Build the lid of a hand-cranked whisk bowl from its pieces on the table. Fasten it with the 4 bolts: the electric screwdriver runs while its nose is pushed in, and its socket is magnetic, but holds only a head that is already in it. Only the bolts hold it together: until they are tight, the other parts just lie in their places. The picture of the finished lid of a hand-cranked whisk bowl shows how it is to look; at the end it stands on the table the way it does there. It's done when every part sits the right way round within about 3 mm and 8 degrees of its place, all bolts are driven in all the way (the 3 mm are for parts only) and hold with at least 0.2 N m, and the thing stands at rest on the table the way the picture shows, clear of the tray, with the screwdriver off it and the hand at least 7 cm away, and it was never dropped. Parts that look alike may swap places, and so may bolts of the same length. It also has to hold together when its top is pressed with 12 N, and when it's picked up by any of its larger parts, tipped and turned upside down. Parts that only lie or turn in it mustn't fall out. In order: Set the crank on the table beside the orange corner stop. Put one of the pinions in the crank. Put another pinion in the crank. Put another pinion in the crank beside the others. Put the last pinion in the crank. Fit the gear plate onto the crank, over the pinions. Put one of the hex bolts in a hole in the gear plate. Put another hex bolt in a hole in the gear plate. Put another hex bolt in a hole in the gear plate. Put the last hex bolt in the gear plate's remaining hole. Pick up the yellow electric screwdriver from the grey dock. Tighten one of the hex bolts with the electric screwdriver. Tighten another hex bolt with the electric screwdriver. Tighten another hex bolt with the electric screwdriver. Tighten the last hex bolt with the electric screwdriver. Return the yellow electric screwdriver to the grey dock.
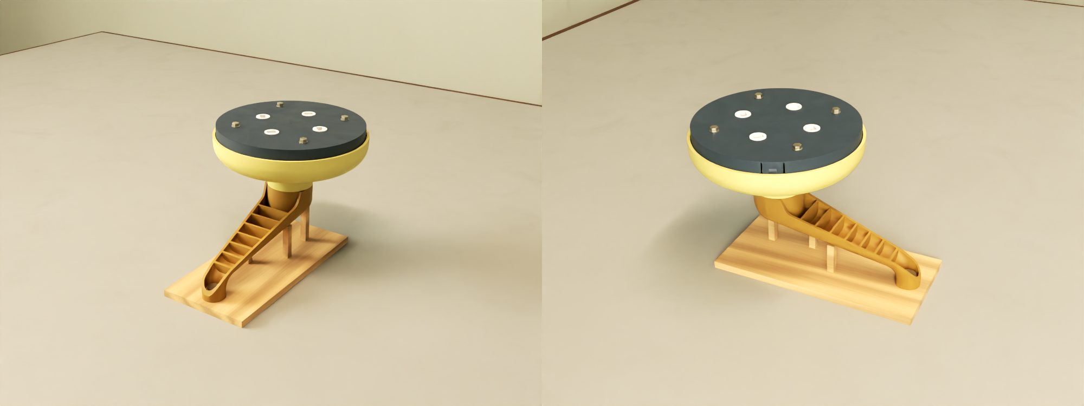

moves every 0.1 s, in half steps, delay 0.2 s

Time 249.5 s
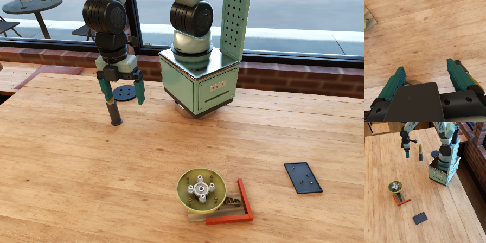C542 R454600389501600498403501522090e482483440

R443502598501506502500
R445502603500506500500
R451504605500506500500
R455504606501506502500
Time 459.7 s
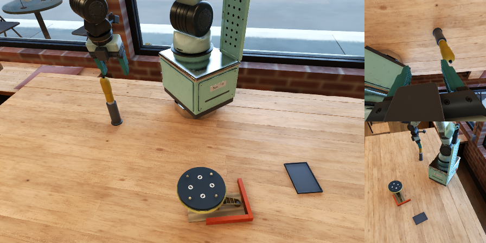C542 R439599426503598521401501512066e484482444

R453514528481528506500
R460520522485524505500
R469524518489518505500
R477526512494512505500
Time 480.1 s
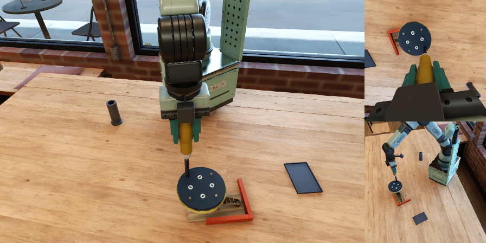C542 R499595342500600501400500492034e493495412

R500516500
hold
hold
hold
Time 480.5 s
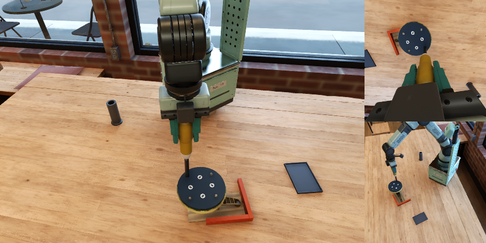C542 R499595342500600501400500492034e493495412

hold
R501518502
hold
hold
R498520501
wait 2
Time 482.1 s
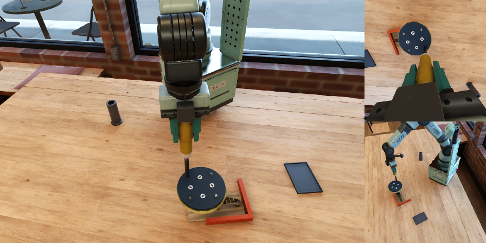C542 R499595342500600501400500492034e493495412

hold
hold
hold
R500502500
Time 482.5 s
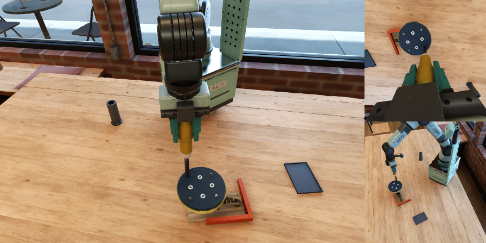C542 R499595342500600501400500492034e493494412

R500500500
R501498502
R501498502
R501498502
hold
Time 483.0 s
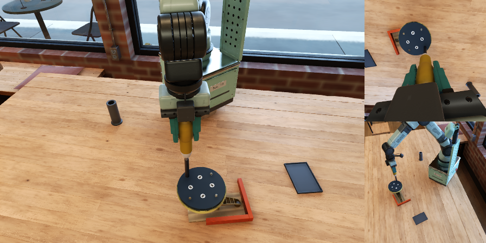C542 R499594342500600501400500492034e493494412

hold
hold
hold
hold
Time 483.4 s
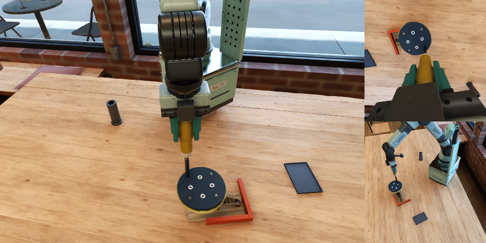C542 R499594343500600501400500492034e494494412

hold
hold
hold
hold
hold
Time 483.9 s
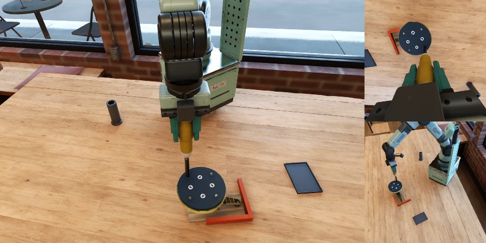C542 R499594343500600501400500492034e494494412

hold
hold
hold
R501498502
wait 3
R500502500
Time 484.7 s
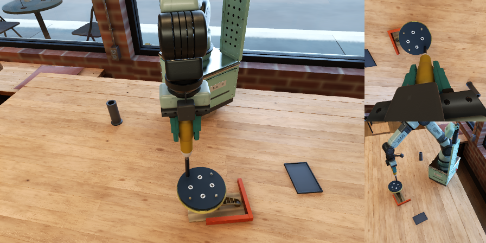C542 R500594343500600501400500492034e494494412

R500506500
R500508500
R501508502
R501508502502500499500
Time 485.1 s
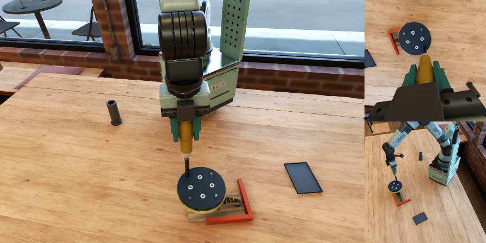C542 R499594343500600500400500492034e494494412

hold
hold
hold
R501508502
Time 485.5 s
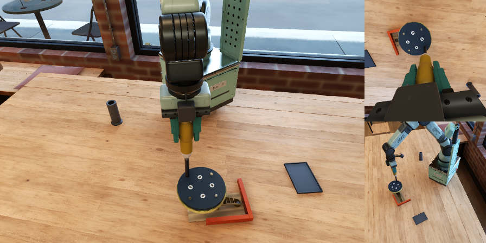C542 R500595343500600500400500492034e494494412

hold
R501510502
R501510502
R501512502
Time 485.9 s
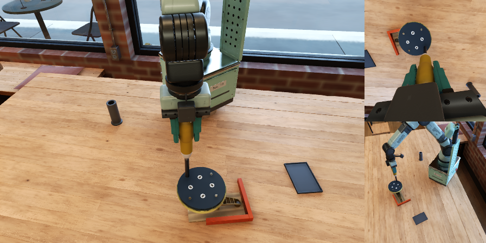C542 R500595343500600500400500492034e494494412

hold
R501512502
hold
hold
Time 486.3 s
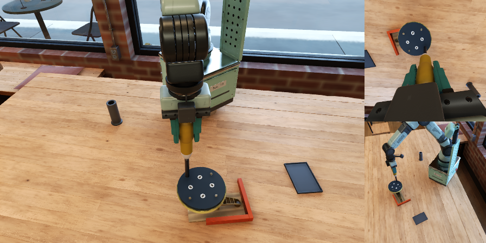C542 R500595342499600501400499492034e494495412

hold
hold
R501514502
hold
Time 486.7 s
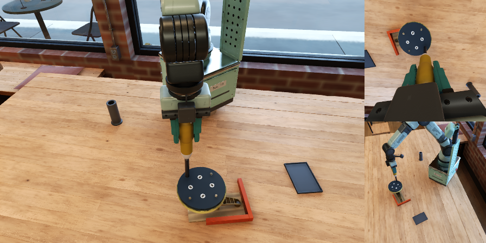C542 R500595342499600501400499492034e494495412

hold
hold
R501516502
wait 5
R499518503
hold
hold
hold
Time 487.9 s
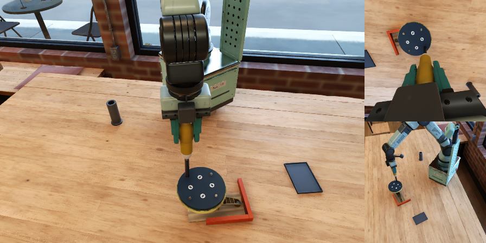C542 R500595342499600501400499492034e494495412

R502520504
hold
hold
hold
R501522502
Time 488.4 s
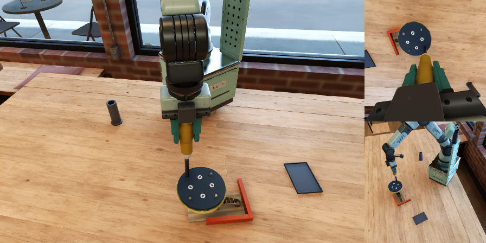C542 R500595342499600501400499492034e494495412

hold
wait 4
R499520503
R499516503
R500512504
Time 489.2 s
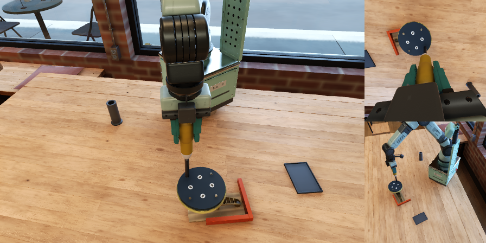C542 R500595342499600501400499492034e494495411

R502506504
R501500502
R501496502
R501496502
